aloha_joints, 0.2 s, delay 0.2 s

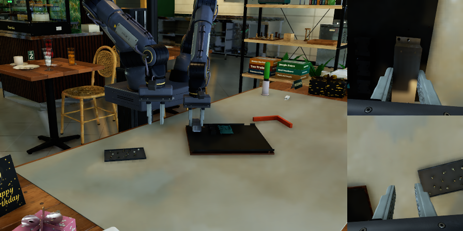R joints 60 33 44 96 -48 60 50, 422 -440 152, -1 0 -100, -74 -68 0, 30. L joints -49 66 -6 94 -15 34 13, 354 -130 49, 0 -1 -100, -72 -70 1, 35. Torso joints 531. Base. Camera 1260 -1289 546, -63 71 -30, 75 67 1
[-0.858, 1.160, -0.098, 1.648, -0.264, 0.597, 0.236, 0.32, 1.056, 0.581, 0.762, 1.672, -0.846, 1.052, 0.866, 0.27, 0.531, 0.000, 0.000, 0.000]

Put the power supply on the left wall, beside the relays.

[-0.852, 1.175, -0.097, 1.642, -0.269, 0.589, 0.228, 0.00, 1.056, 0.581, 0.761, 1.672, -0.846, 1.052, 0.867, 0.27, 0.531, 0.000, 0.000, 0.000]
